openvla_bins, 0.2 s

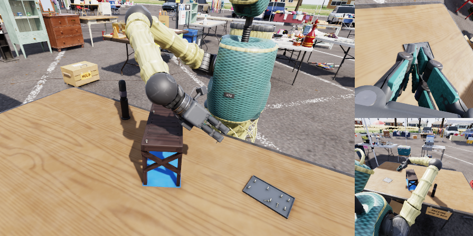R 133 45 602, 76 53 38, 27 27 -93, 6. Base. Camera 564, 5 -85 -53

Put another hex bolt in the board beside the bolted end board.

94 112 125 146 156 105 0 128 128 128
